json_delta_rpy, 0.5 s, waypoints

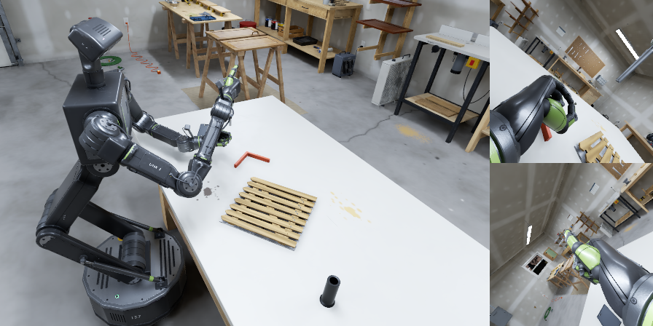R 492 108 439, -27 96 11, 96 25 15, 0, tips 66 94 79, 22 35 64, 5 32 58, -12 29 53, -27 35 68. L 521 78 135, 71 -71 -3, -70 -69 -22, 0, tips 18 -39 106, 19 -52 108, 7 -44 69, -10 -41 61, -22 -40 56. Base. Camera 262 -1163 942, 21 78 -59, 97 -23 4

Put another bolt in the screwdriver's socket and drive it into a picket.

{"right": {"position": {"x": 0.0, "y": 0.3, "z": -0.1}, "rotation": {"roll": -0.3, "pitch": -0.1, "yaw": 0.0}, "thumb": {"thumb_x": -1.7, "thumb_y": 0.9, "thumb_z": 0.0}, "index": {"index_x": 0.2, "index_y": 2.3, "index_z": -3.8}, "middle": {"middle_x": -0.1, "middle_y": 4.1, "middle_z": -1.8}, "ring": {"ring_x": 0.1, "ring_y": 2.6, "ring_z": -2.7}, "little": {"little_x": -0.3, "little_y": 0.6, "little_z": -2.5}}, "left": {"position": {"x": -3.1, "y": -28.7, "z": 8.4}, "rotation": {"roll": -17.8, "pitch": -2.2, "yaw": 8.1}, "thumb": {"thumb_x": 0.1, "thumb_y": -1.9, "thumb_z": -1.0}, "index": {"index_x": 0.2, "index_y": 0.8, "index_z": -0.7}, "middle": {"middle_x": 0.0, "middle_y": -0.1, "middle_z": -0.3}, "ring": {"ring_x": -0.4, "ring_y": -0.3, "ring_z": -0.7}, "little": {"little_x": 0.3, "little_y": 0.0, "little_z": 0.1}}}
